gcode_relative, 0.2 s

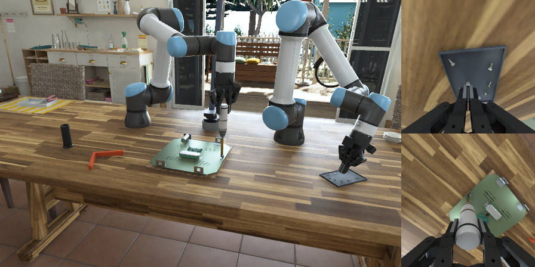R 379 136 995, 2 0 -100, 68 -73 1, 35. L 383 623 800, 18 -29 -94, 85 52 0, 2. Camera 1522 347 1338, -90 -24 -37, -26 96 1

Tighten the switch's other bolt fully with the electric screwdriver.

T1 G91 G1 X0.2 Y-1.0 Z-3.0 A0.0 B0.0 C0.0 S22.9
T2 G91 G1 X0.0 Y0.0 Z0.0 A0.0 B0.0 C0.0 S0.0
